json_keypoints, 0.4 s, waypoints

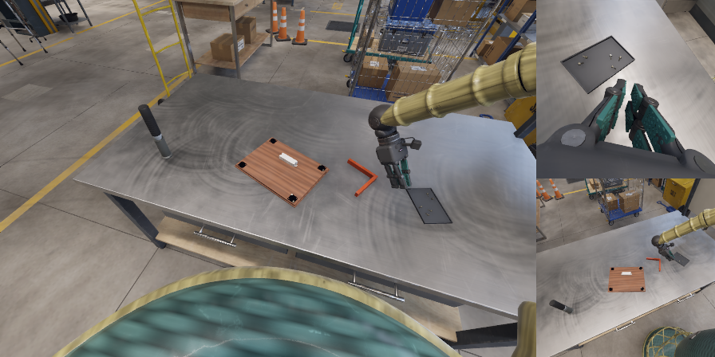R 675 -346 79, -47 -48 -75, -72 70 0, 12. Camera 126 14 664, 63 12 -77, 19 -98 0
{"arm": {"points": [731.4, -288.4, 168.0, 686.7, -356.6, 78.6, 664.0, -334.6, 78.7]}}

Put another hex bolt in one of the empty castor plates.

{"arm": {"points": [788.1, -395.1, 146.8, 703.0, -443.1, 75.5, 691.9, -413.6, 75.8]}}
